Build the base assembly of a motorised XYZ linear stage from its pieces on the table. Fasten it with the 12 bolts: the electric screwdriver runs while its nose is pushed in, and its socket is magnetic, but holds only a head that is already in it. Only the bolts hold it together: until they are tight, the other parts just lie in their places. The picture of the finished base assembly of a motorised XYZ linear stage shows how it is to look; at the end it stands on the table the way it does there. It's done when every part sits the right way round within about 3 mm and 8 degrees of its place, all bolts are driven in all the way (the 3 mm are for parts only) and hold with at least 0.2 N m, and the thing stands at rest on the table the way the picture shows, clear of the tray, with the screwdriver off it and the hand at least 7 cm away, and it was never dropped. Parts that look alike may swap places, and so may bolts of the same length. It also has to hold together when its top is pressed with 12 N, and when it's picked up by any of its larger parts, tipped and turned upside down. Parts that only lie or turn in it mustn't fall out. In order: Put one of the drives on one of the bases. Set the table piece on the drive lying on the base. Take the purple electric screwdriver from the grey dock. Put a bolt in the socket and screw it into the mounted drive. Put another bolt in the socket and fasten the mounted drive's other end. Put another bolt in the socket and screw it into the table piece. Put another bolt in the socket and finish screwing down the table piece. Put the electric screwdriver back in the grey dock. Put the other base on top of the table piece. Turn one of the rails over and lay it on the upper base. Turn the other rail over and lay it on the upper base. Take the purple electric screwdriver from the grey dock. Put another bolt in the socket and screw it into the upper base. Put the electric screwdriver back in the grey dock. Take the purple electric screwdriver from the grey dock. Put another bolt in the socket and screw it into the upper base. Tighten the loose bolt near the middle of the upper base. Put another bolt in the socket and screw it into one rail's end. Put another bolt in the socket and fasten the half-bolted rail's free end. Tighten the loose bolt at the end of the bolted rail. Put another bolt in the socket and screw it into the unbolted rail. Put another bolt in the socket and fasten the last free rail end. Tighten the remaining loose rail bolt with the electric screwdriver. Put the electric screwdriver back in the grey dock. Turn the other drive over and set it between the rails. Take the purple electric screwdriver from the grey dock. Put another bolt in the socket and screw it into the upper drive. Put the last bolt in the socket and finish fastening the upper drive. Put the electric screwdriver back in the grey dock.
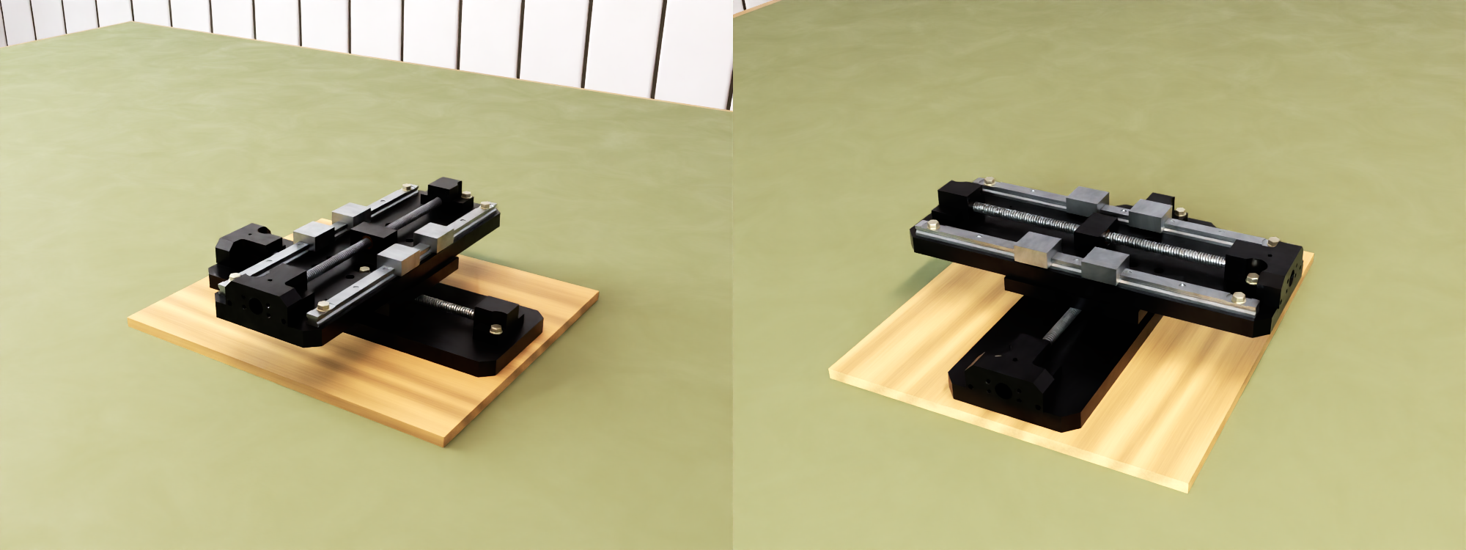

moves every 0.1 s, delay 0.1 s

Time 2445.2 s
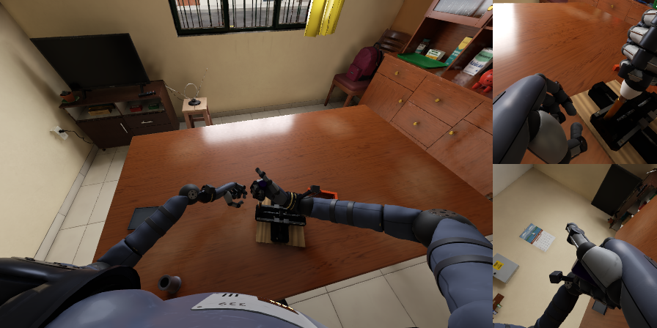C550 R500617318413474457458491590000t564597578i521535577m505533572r489531567l473537570e604590279 L496654329572561468460500408003t518466607i518440608m506457574r490460566l479461559e405623257 E509550

R498499501499500498500
Rl500500497
hold
hold
R500499500
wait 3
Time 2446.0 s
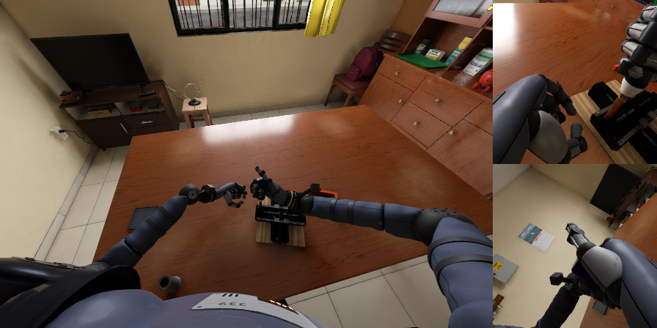C550 R500617319413474457458493590000t564597578i521535577m505533572r489531567l473537570e605590280 L496654329572561468460500408003t518466607i518440608m506457574r490460566l479461559e405623257 E509550

hold
hold
R500500499500500500500
hold
hold
R500499500
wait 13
R499497499
R499494499
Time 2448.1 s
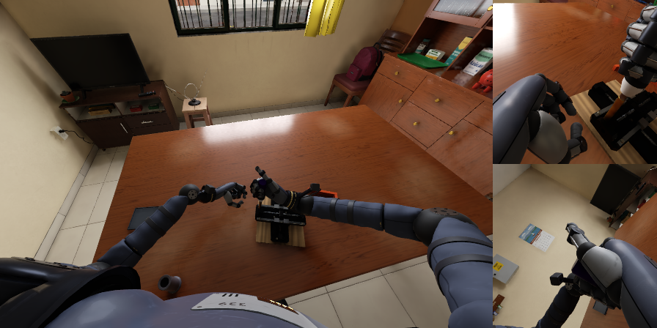C550 R500617319413474457458493590000t564597578i521535577m505533572r489531567l473537570e605590280 L496654329572561468460500408003t518466607i518440608m506457574r490460566l479461559e405623257 E509550

R499489499500500499500r499501495
R499485499
R500482500
R500481500
R500483500
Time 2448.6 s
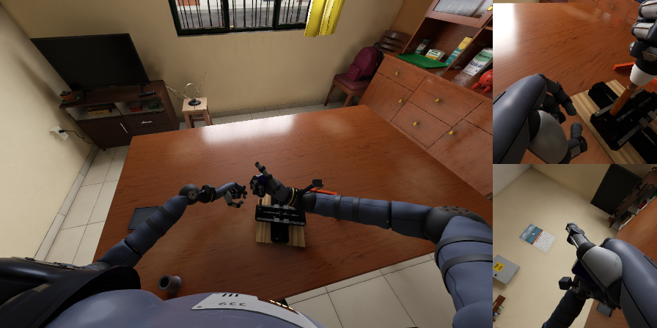C550 R500610319413474457458493590000t564597578i521535577m505533572r489531567l473537570e607587280 L496654329572561468460500408003t518466607i518440608m506457574r490460566l479461559e405623257 E509550

R500487500
R500493500
R500497500501500500500
hold
hold
hold
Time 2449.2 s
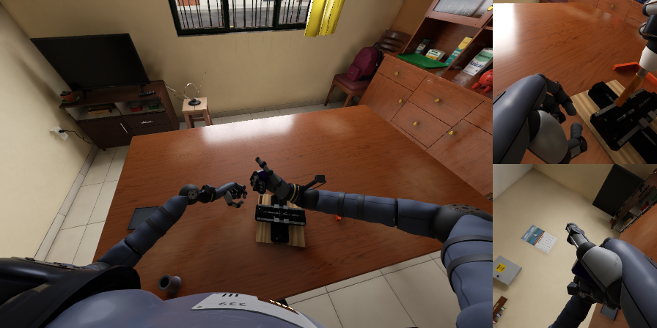C550 R500605319413474457458493590000t564597578i521535577m505533572r489531567l473537570e609584279 L496654329572561468460500408003t518466607i518440608m506457574r490460566l479461559e405623257 E509550

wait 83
R503500500 L498499500500502501500t500504500i500496500
R521500502e509489496 L489496502501509504500t499510499i499489500
R541500504 L478493504503517506500t500504500i500496500
R552501505 L470495505504523508500t499509501i499492500
R552502503 L467499504504526509500t499504500i499496500
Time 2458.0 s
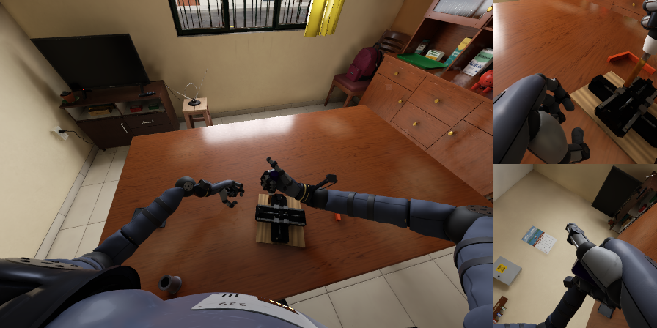C550 R511606320413475458458493590000t564597578i521535577m505533572r489531567l473537570e613581277 L489653330562567459445499417014t517473606i518433608m506457574r490460566l479461559e402620262 E509550

R551500503 L466501504505527510500t498512502i498488502
R550500502 L466502504506526509500t499504500i499497500
R551499503 L466502503506526508500t499509504i499491505
R551498503 L468502503507526508500i499495503
R551499504e509490492 L468500502508527507500t499509510i499488514
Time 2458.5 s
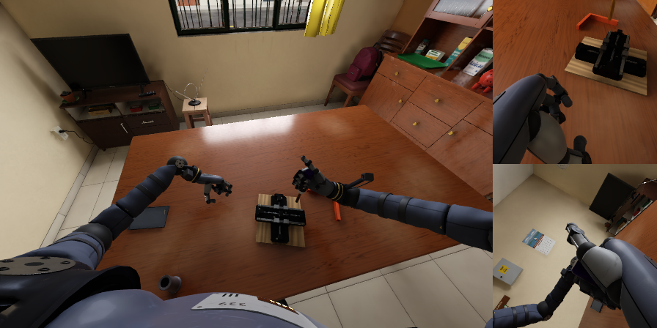C550 R539607322413475458458493590000t564597578i521535577m505533572r489531567l473537570e622575269 L469655331525579445413494452031t516485609i516421611m506457574r490460566l479461559e398611277 E509550

R550500504 L468499502509527506500t500511514i500492513
R550499504r500502495 L467500502509526506500t502509511
R550498504 L466501502509526505500t502504506i501497503
R546499503 L466501500510526503500t500500501i500498501
R539500502 L466501499510526502500t499501500
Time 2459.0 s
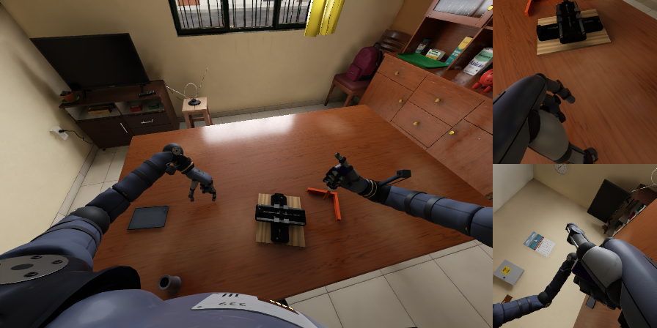C550 R566606324413475458458493590000t564597578i521535577m505533572r489531567l473537570e625571264 L450655332492589455401489497049t517497624i515409625m506457574r490460566l479461559e396604286 E509550

R526499501 L466501499510526502500
R515499500 L466501500511526501500t499502500
R506499500 L465501500511527499500
L464503499510527498500
L464503499510526497500
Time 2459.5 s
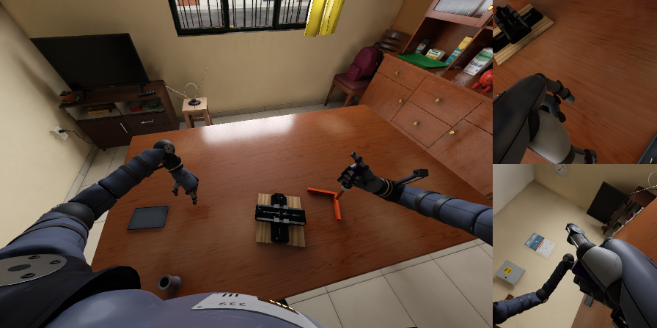C550 R577606325413475457458493590000t564597578i521535577m505533572r489531567l473537570e625572264 L433655333476595480408485537051t515498624i515409626m506457574r490460566l479461559e390598286 E509550

L464504500510526496500
L463505500509526495500
L463506499508526495500
L465506499508523495500
L470506499507520495500
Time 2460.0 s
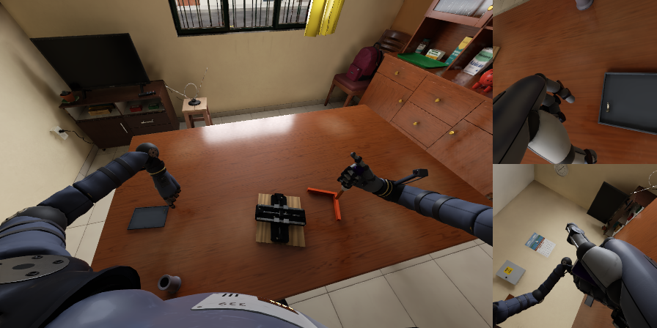C550 R576606325413474457458493590000t564597578i521535577m505533572r489531567l473537570e625572264 L412658334482598510437480576051t515498624i515409626m506457574r490460566l479461559e381592280 E509550

L479504499505515496500
L488502499503509498500
L495501500501504500500
hold
L500500500
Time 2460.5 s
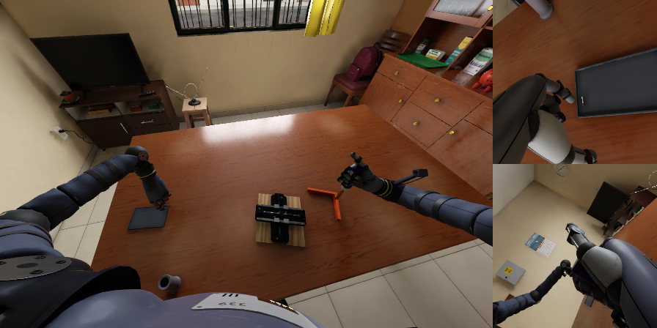C550 R576606325413474457458493590000t564597578i521535577m505533572r489531567l473537570e625572264 L404660334489597520452478585051t515498624i515409626m506457574r490460566l479461559e377588276 E509550

hold
hold
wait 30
L500503500
L499511500
L498516500
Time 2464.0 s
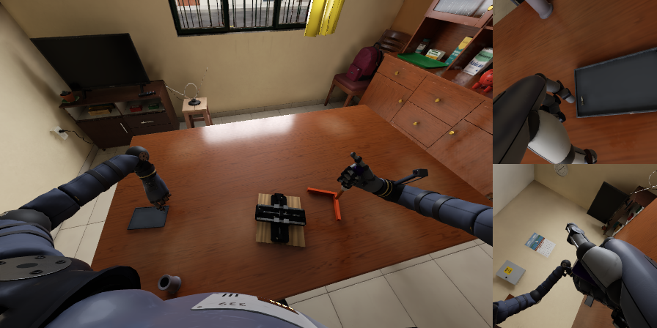C550 R576606325413474457458493590000t564597578i521535577m505533572r489531567l473537570e625572264 L404661334489597520452477585051t515498624i515409626m506457574r490460566l479461559e377588277 E509550

L497514499
L497508498
L496503497
L494500497
L493500496
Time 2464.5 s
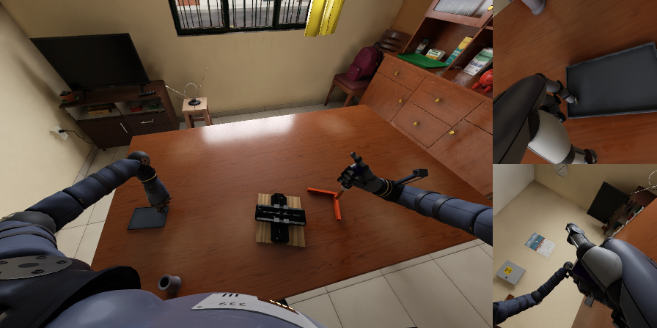C550 R576606325413474457458493590000t564597578i521535577m505533572r489531567l473537570e625572264 L402666333489597519452477585051t515498624i515409626m506457574r490460566l479461559e378590276 E509550

L493500496
L493499496
L493499496
L494500496
L495498497
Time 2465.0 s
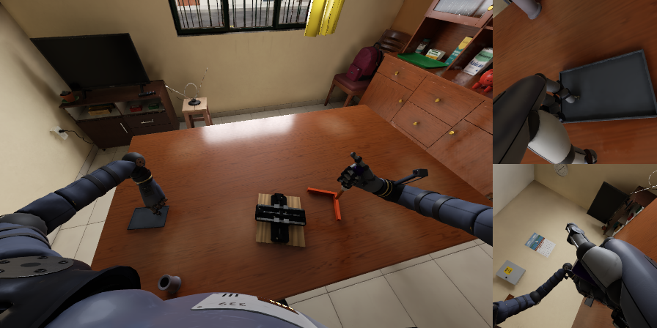C550 R576606325413474457458493590000t564597578i521535577m505533572r489531567l473537570e625572264 L399666331489597519452477585051t515498624i515409626m506457574r490460566l479461559e376589274 E509550

L497491498
L499485499t500503500i500496500
L499483499
L499484499t500503500
L499486499
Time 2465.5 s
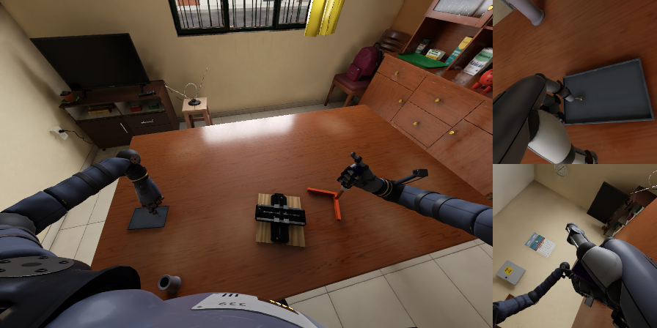C550 R576606325413474457458493590000t564597578i521535577m505533572r489531567l473537570e625572264 L397660330489597520452477585055t515501624i515405626m506457574r490460566l479461559e374585273 E509550

L499490500
L499495500
L500498500
hold
hold
hold
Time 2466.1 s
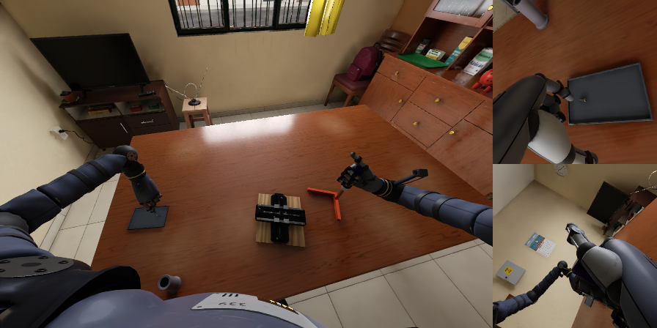C550 R576606325413474457458493590000t564597578i521535577m505533572r489531567l473537570e625572264 L397656330489597519452478585056t515502624i515405626m506457574r490460566l479461559e373583273 E509550

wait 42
Le499494502
Le497487505
Le496483507
Le496483507
Le497483507
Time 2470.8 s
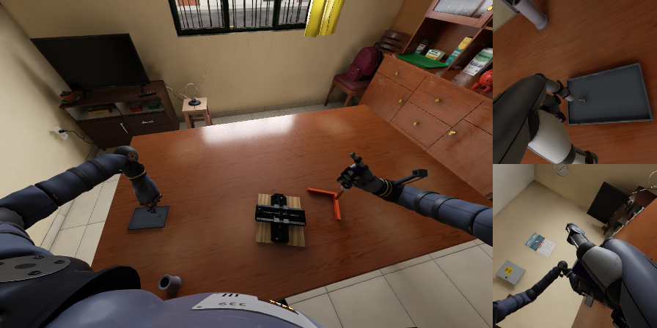C550 R576606325413474457458493590000t564597578i521535577m505533572r489531567l473537570e625572264 L397657330489597519452477585056t515502624i515405626m506457574r490460566l479461559e372579274 E509550

L500500500500500499500e498485507
Le499486506
Le499487506
Le499487506
Le500488506
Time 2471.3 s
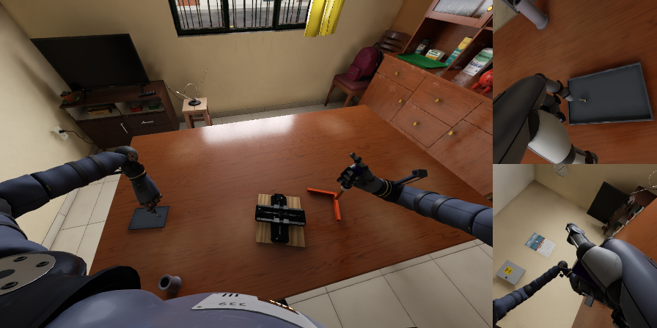C550 R576606325413474457458493590000t564597578i521535577m505533572r489531567l473537570e625572264 L397657331489597519452478585056t515502624i515405626m506457574r490460566l479461559e371571278 E509550

Le500488506
Le500488506
Le501489506
L499499500e501488506
Le502488507
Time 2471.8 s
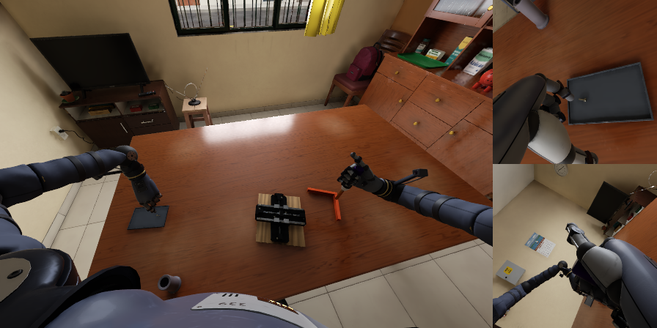C550 R576606325413474457458493590000t564597578i521535577m505533572r489531567l473537570e625571264 L397656331489597520452478585056t515502624i515405626m506457574r490460566l479461559e371564281 E509550

Le502489507
Le502488507
Re500498501 Le503489507
Le504488508
Le504487509
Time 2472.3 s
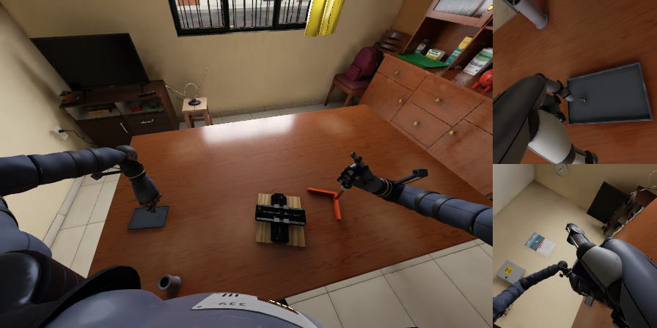C550 R576606325413474457458493590000t564597578i521535577m505533572r489531567l473537570e625572264 L397657330489597519452478585056t515502624i515405626m506457574r490460566l479461559e372559285 E509550

Rm500502493 Le505487510
Le505487509
Le506486510
hold
hold
